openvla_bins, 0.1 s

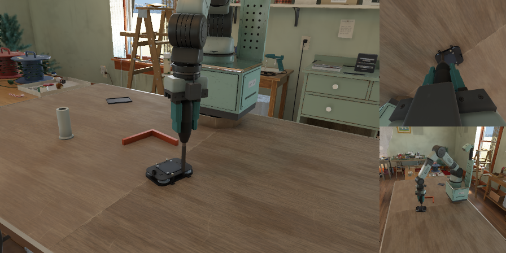R -12 -4 722, -4 93 37, -88 15 -46, 35. Camera 414, 3 -93 -37

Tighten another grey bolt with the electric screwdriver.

128 128 128 128 128 128 70
